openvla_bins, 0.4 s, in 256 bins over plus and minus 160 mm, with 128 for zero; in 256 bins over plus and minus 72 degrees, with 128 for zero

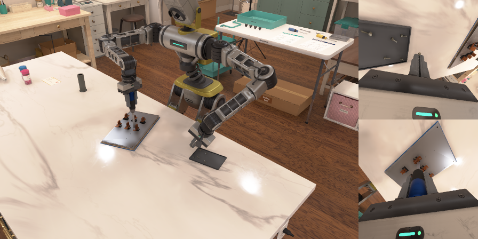R -232 -80 1505, 1 84 54, -71 38 -59, 31. L 65 116 1441, -36 52 77, -74 -67 10, 2. Base. Camera 1683, 0 -84 -54

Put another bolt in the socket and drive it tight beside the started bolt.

127 127 130 128 128 128 0 102 113 146 123 138 185 1 128 128 128
